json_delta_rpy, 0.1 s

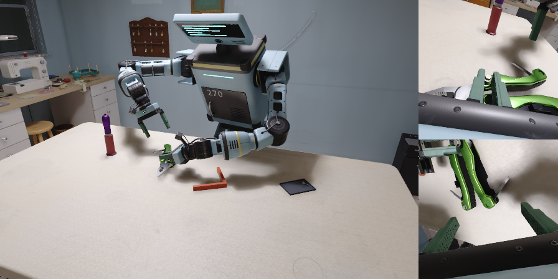R 453 -171 111, -7 46 -88, 28 -84 -46, 110. L 560 -50 53, 10 -93 -34, -99 -12 3, 14. Base. Camera 1366 670 601, -78 -47 -40, -52 86 0

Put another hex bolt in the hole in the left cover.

{"left": {"grip": 0.26}}
